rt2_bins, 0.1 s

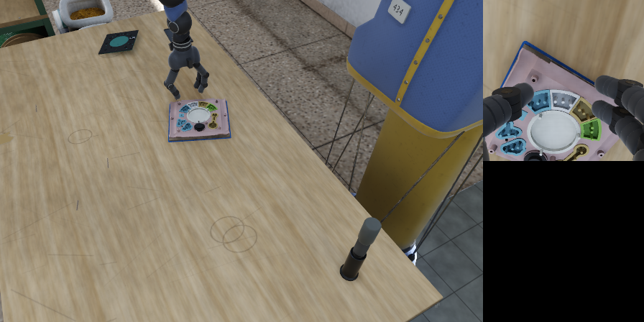R 533 -537 835, 0 0 -100, -99 -10 0, 65, tips 0 -44 176, 15 43 178, -15 44 178. Base. Camera 889 524 1696, -32 -58 -75, -88 47 1

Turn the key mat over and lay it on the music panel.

0 128 128 128 128 128 128 146 128 128 128 128 128 128 128 128 128 128 115 128
